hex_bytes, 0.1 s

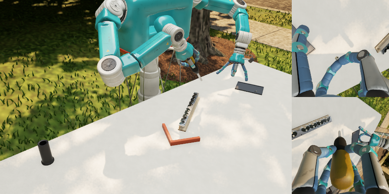R 214 482 1080, 49 77 41, 84 -55 3, 26, tips 0 -19 123, 21 0 122, 0 21 123, -19 0 123. L 483 639 1248, -21 91 -34, -20 -39 -90, 0, tips 0 5 111, 77 0 121, 0 -6 111, -81 0 120. Base. Camera 734, 0 53 85, 100 0 0

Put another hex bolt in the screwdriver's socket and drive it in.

83B7FF81F7AC845850E8C8008008008008008008008008008008008007B28418237B17E59D9FFB800800800800800800800800800800800800800800800
